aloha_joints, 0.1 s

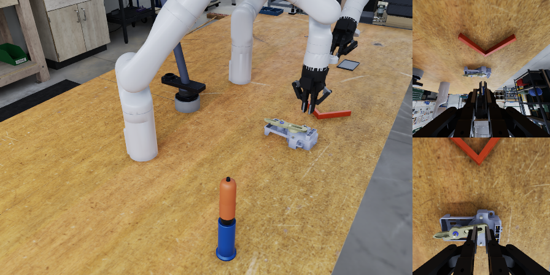R joints 52 44 16 79 -13 59 -129, 462 48 117, 0 -1 -100, 100 -10 0, 14. L joints -16 35 20 104 -50 83 -30, 452 311 199, 0 -76 -65, 100 0 0, 14. Camera 752 -1003 692, -46 69 -56, 84 55 -1
[-0.271, 0.609, 0.345, 1.823, -0.865, 1.457, -0.524, 0.16, 0.912, 0.762, 0.284, 1.385, -0.222, 1.036, -2.256, 0.16]

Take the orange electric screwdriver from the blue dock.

[-0.273, 0.615, 0.333, 1.818, -0.861, 1.458, -0.489, 0.35, 0.901, 0.743, 0.285, 1.413, -0.219, 1.026, -2.240, 0.63]
